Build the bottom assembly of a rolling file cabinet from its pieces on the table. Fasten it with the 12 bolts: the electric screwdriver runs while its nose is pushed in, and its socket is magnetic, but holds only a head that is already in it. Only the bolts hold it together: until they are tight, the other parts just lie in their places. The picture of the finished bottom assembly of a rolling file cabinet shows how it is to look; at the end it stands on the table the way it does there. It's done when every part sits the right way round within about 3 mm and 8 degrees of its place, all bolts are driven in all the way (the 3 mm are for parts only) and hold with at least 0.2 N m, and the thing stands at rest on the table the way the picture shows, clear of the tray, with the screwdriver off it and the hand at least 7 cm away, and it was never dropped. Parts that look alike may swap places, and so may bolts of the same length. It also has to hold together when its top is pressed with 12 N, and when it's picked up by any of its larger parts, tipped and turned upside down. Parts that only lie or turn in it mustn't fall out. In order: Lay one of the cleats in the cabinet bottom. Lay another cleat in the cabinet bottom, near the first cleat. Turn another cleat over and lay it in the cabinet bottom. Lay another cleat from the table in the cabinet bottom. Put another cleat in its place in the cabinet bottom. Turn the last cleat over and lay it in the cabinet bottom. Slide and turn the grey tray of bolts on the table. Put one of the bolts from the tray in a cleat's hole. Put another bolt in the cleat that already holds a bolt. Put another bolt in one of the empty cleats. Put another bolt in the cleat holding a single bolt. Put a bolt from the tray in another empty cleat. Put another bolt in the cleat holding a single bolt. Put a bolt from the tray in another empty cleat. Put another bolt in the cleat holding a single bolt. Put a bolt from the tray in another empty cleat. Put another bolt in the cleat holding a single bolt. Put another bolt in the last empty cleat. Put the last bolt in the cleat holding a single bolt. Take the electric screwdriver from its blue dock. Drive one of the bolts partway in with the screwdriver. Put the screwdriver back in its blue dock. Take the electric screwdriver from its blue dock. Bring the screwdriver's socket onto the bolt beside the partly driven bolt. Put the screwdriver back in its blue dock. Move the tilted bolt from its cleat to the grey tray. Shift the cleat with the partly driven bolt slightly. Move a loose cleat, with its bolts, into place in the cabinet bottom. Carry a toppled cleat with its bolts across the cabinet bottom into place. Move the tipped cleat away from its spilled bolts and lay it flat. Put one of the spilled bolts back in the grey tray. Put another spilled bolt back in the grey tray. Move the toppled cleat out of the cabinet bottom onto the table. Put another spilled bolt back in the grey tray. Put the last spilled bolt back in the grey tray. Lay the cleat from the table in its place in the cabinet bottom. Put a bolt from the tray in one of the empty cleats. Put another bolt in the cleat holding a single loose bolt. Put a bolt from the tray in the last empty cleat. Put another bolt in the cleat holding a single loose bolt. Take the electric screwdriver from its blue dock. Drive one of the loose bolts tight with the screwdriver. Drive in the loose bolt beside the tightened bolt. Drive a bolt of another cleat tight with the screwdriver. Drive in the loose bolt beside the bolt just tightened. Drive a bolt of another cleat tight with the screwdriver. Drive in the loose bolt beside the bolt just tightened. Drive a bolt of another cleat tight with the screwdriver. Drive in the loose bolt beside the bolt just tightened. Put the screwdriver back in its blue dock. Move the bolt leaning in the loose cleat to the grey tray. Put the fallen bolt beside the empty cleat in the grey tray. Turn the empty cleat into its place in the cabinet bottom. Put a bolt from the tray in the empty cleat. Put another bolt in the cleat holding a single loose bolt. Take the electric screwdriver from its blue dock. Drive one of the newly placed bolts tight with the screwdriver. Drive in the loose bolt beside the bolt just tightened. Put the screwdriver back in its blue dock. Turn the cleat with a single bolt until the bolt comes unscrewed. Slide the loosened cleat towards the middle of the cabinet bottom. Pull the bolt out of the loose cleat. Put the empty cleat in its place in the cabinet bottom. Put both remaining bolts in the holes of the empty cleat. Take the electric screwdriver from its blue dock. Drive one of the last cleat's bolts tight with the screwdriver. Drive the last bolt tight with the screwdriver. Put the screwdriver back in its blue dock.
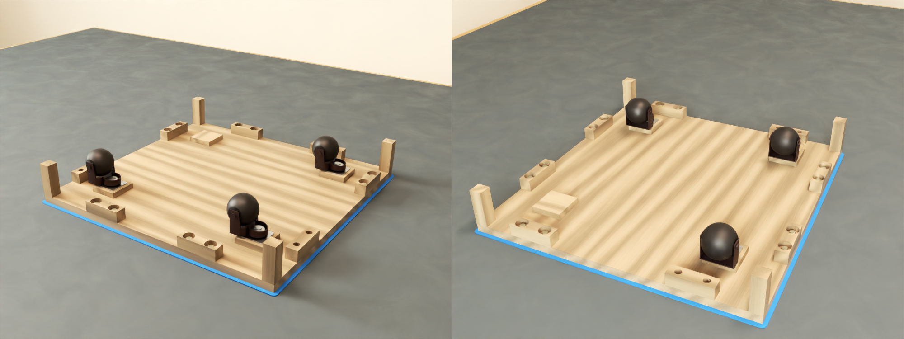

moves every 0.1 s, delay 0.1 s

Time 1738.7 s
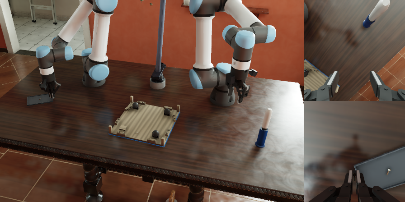C534 R350758647501600499401501516006 L595697547500600501542501409062

R478504512501508501500
R486502508500505501500
R493500504
hold
hold
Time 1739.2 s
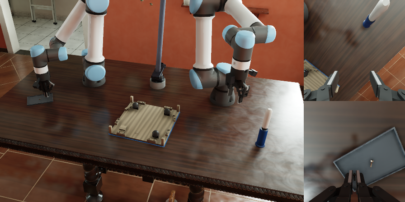C534 R343759651500600500403500524006 L595697547500600501542501409062

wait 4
R500501500
R500503500
R500505500
R500505500
R500505500
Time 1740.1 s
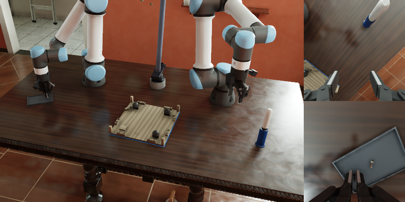C534 R343761651500600500403500524006 L595697547500600501542501409062

R500506500
R500506500
R501505499
R500503499
R500500500
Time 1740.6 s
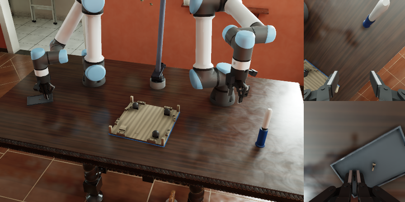C534 R343763650500600500403500524006 L595697547500600501542501409062

hold
hold
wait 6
R500500500500500500514
R500500500500500500507
hold
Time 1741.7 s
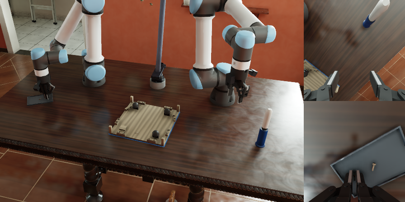C534 R343763650500600500403500524019 L595697547500600501542501409062

hold
hold
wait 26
R500499500
R500497500
R501494499500499500500
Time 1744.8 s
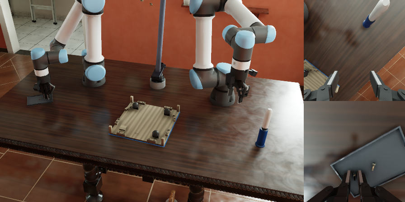C534 R343763650500600500403500524013 L595697547500600501542501409062

R503492498500497500500
R506491496500494500500
R510491494500490500500
R513492492500487500500
R515493491500484500500
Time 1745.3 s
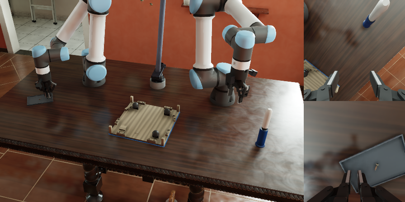C534 R347758648499600500400499510013 L595697547500600501542501409062

R517495491500482500500
R518496490500481500500
R519496489500481499500
R518496489500481499500
R518496489500481500500
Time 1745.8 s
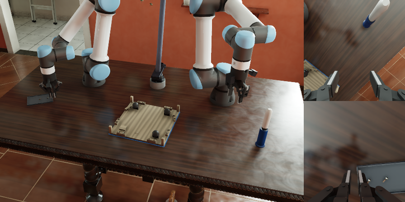C534 R357756642499600500403499474013 L595697547501600501542501409062

R518497489500481500500
R518496489500481499500
R518496489499481499500
R519496489499481499500
R519496489500481500500
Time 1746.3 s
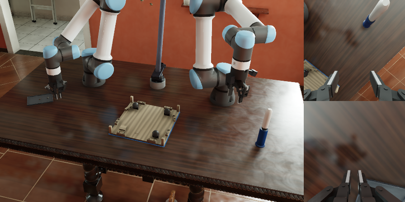C534 R367754636500600500419499442013 L595697547500600501542501409062

R518495489500481500500
R517496489500482499500
R517496489500482499500
R518497490500481500500
R519497490499481500500
